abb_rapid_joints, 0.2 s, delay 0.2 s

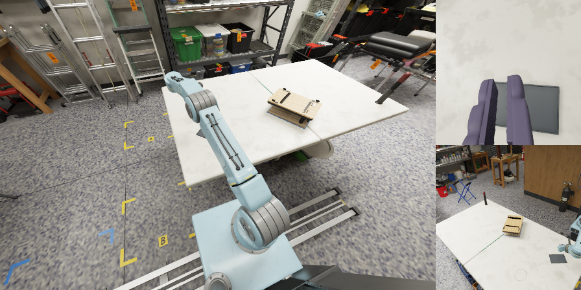R joints -11 63 0 45 -98 145 -106, 662 -6 200, -44 -69 -58, -85 53 0, 10. Torso joints 466. Base. Camera 10 159 687, 59 -21 -78, -34 -94 0
MoveAbsJ [-10.5,62.8,-0.1,44.6,-97.6,144.6,-106.1], vmax, fine, tool0;
g_MoveTo 10.5;
Set_torso [465.8];
Set_base [0.0,0.0,0.0];

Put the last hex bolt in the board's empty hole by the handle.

MoveAbsJ [-10.4,62.7,0.0,44.7,-97.5,144.5,-105.9], vmax, fine, tool0;
Set_base [0.1,26.9,0.0];
